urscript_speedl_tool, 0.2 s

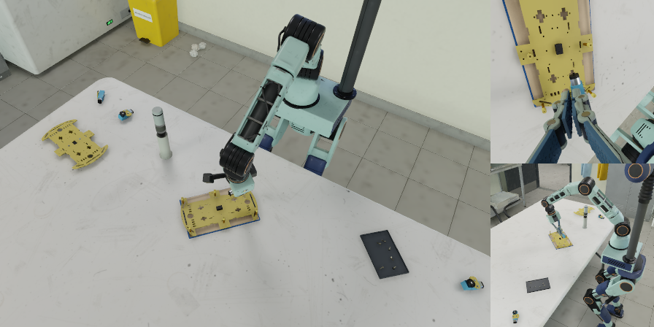R 12 957 677, 3 94 34, -42 -30 86, 2. Base. Camera 1830, 3 77 63, 100 -3 0

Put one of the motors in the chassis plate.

speedl(in_tool([0.083, 0.084, 0.035, -0.20, -0.01, 0.45]), a=5)
rq_move(255)
set_base([0.000, 0.000, 0.00])
